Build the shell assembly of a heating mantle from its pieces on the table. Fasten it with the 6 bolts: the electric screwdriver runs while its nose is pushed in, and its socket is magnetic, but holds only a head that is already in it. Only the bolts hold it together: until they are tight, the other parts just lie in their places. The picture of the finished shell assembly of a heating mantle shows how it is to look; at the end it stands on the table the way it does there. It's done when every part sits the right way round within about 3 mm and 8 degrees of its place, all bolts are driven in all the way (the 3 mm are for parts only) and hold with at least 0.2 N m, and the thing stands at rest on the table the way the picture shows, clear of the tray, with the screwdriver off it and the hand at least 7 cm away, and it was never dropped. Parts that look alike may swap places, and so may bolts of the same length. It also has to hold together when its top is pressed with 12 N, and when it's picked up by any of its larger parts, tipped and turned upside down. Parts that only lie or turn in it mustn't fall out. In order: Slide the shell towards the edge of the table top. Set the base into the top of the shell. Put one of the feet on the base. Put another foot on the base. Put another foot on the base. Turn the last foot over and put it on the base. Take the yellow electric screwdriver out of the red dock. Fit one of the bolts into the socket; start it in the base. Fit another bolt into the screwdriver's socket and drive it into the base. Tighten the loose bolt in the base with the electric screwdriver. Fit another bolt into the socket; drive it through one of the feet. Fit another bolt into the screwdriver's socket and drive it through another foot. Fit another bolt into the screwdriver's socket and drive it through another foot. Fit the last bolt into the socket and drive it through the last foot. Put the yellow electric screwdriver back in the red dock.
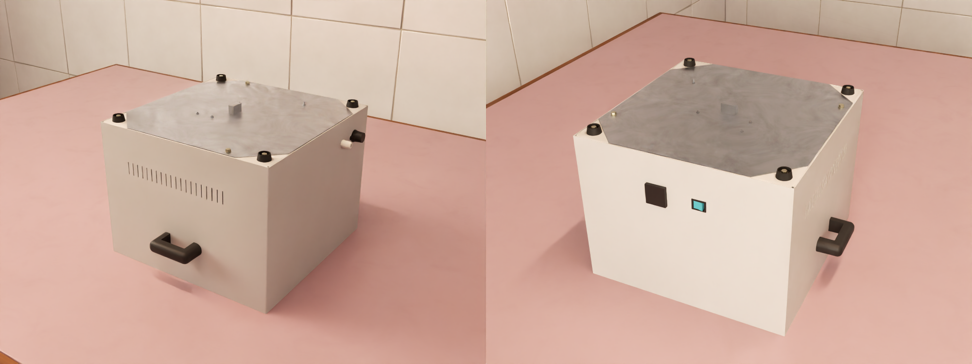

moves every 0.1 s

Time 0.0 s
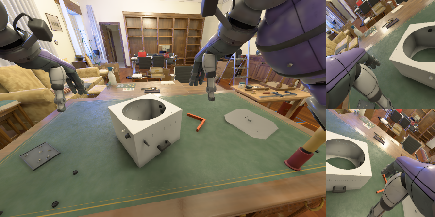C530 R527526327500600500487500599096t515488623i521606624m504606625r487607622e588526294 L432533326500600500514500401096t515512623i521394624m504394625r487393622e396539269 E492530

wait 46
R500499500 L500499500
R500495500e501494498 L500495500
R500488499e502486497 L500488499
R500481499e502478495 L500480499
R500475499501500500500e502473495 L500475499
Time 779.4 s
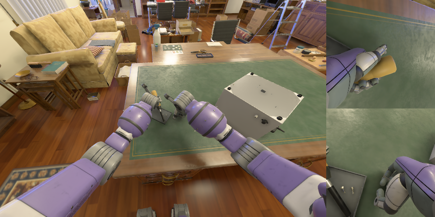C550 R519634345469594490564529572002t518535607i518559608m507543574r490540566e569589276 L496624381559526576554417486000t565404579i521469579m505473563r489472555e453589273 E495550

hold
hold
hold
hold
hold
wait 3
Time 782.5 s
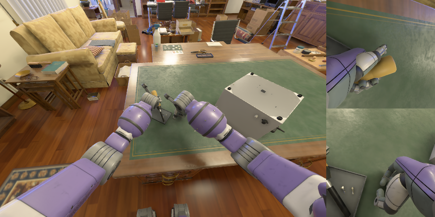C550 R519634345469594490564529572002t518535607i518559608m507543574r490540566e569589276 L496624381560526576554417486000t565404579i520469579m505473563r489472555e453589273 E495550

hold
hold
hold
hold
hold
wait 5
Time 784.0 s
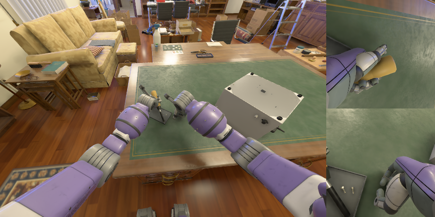C550 R519634345469594490564529572002t518535607i518559608m507543574r490540566e569589276 L497623381564519574547413482000t565404579i521469579m505473563r489472555e451590272 E495550

L503497500503504494500
L501499500502503494500
L500500498
L500498498502501496500
L501498500503503493500
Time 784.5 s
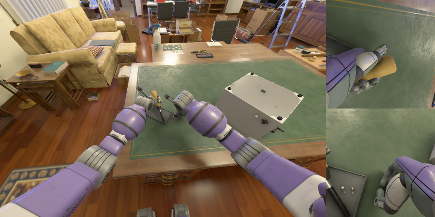C550 R519634345469594490564529572002t518535607i518559608m507543574r490540566e569589276 L497622380569510572537410477000t565404579i521469579m505473563r489472555e448590271 E495550

L501497499503503494500
L501498498
hold
L501500498500500500500
hold
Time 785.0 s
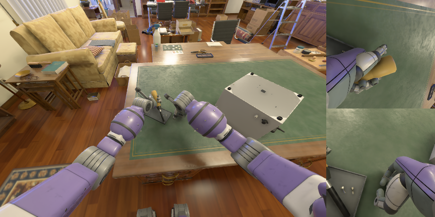C550 R519634345469594490564529572002t518535607i518559608m507543574r490540566e569589275 L498621380571505570532409474000t565404579i521469579m505473563r489472555e447591270 E495550

hold
L500501499
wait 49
L500500499
L500500500
L499499502
L499498503
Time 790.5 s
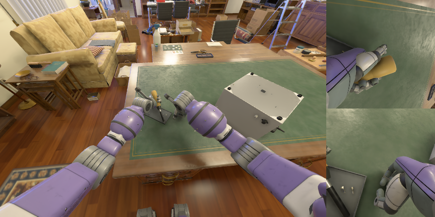C550 R519634345469594490564529572002t518535607i518559608m507543574r490540566e569589276 L498621381571505570532409474000t565404579i521469579m505473563r489472555e447590271 E495550

L498496505
L498494506
L497492507
L496492509
L496493508
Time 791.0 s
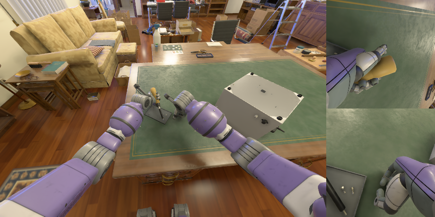C550 R519634345469594490564529572002t518535607i518559608m507543574r490540566e569589276 L496618385571505570532409473000t565404579i521469579m505473563r489472555e447588273 E495550

Le496496505
hold
hold
L500499500499500500500
hold
hold
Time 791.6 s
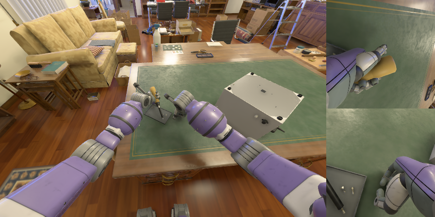C550 R519634345469594490564529572002t518535607i518559608m507543574r490540566e569589276 L496617385571505570532409474000t565404579i521469579m505473563r489472555e446587275 E495550

hold
hold
hold
hold
hold
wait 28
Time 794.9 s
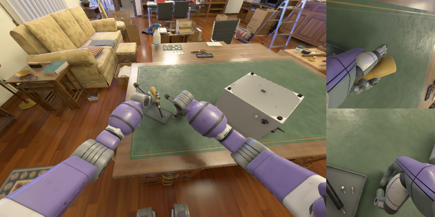C550 R519634345469594490564529572002t518535607i518559608m507543574r490540566e569589276 L496618385571505570532409474000t565404579i521469579m505473563r489472555e446587274 E495550

hold
hold
hold
hold
hold
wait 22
